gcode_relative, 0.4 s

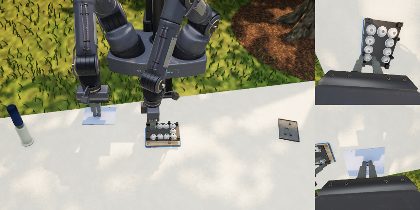R 469 -210 129, 0 0 -100, 6 -100 0, 7. L 443 0 49, 0 0 -100, 99 11 0, 26. Base. Camera 1233 56 920, -72 -3 -69, -5 100 0

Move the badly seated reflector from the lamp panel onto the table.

T1 G91 G1 X0.0 Y0.0 Z0.0 A0.0 B0.0 C0.0 S0.0
T2 G91 G1 X0.4 Y0.4 Z-0.1 A0.1 B0.2 C0.0 S17.6
